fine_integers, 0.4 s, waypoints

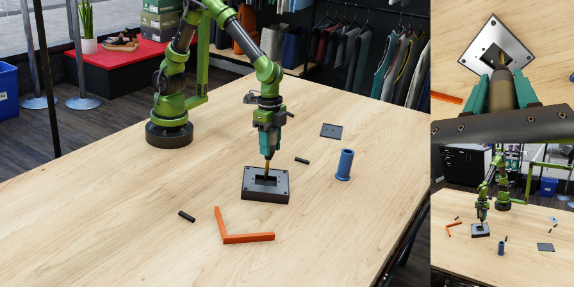R 420 -35 131, 14 -1 -99, 11 99 0, 39. Camera 931 -1023 732, -51 72 -48, 80 60 5
42003,-3547,13138,1714,29989,-74,3891

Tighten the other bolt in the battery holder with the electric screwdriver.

41992,-3557,12857,1705,29971,-87,2891
